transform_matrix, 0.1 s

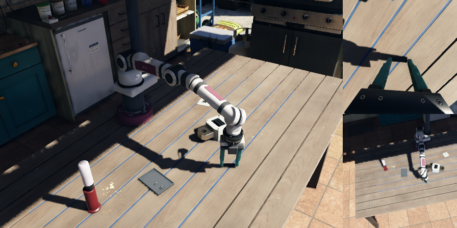R 544 -65 22, -9 14 -99, 83 56 0, 45. Camera 943 -900 860, -52 65 -56, 80 60 -4
matrix: -0.551 0.829 -0.095 0.544 0.817 0.559 0.140 -0.065 0.169 0.000 -0.986 0.022; gripper: 0.045

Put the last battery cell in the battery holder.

matrix: -0.512 0.855 -0.086 0.540 0.847 0.519 0.117 -0.061 0.145 -0.013 -0.989 0.033; gripper: 0.040
